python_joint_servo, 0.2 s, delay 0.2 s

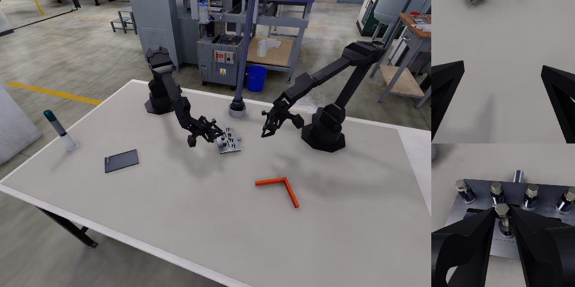R joints 48 33 88 57 70 -110, 262 -11 65, -56 55 -61, 73 68 -6, 13. L joints 50 -10 125 14 51 -47, 238 192 113, 1 -32 -95, -100 0 -1, 66. Camera 967 231 738, -66 -25 -71, -34 94 -2
right.servo_j([0.830, 0.578, 1.543, 0.999, 1.219, -1.928])
right.gripper.move(0.013)
left.servo_j([0.880, -0.179, 2.187, 0.252, 0.894, -0.824])
left.gripper.move(0.066)

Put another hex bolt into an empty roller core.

right.servo_j([0.830, 0.585, 1.541, 0.999, 1.223, -1.927])
right.gripper.move(0.009)
